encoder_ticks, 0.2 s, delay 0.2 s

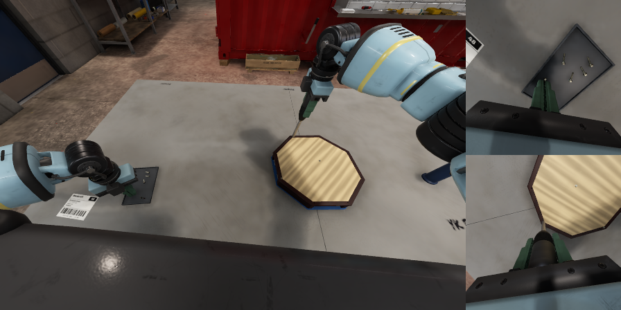R joints 117 21 -88 51 -91 92 -60, 666 -215 183, 0 0 -100, -100 0 0, 36. L joints 85 78 -84 121 -109 73 80, 371 385 15, -1 0 -100, 57 -82 0, 2. Torso joints 404. Base. Head 5 54. Camera 187 6 539, 59 5 -81, 9 -100 0
3384,2285,1050,2628,1010,3093,1366,36,3015,2935,1096,3422,810,2877,2954,2,404,0,0,2048,2104,2663

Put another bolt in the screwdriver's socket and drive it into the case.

3378,2286,1048,2630,1007,3086,1367,0,3016,2934,1096,3421,811,2878,2954,0,404,0,0,2048,2104,2663
